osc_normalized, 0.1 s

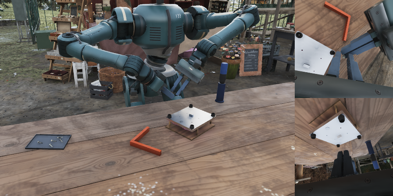R 440 -116 162, -1 74 -67, -100 -1 0, 2. L 440 -93 177, -2 -59 -80, -70 -56 43, 16. Base. Camera 1269 -522 557, -86 31 -41, 34 94 0

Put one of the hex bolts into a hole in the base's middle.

[0.000, 0.000, 0.000, 0.000, 0.000, 0.000, 1.00, 0.000, 0.000, 0.000, 0.000, 0.000, 0.000, 1.00, 0.000, 0.000, 0.000]
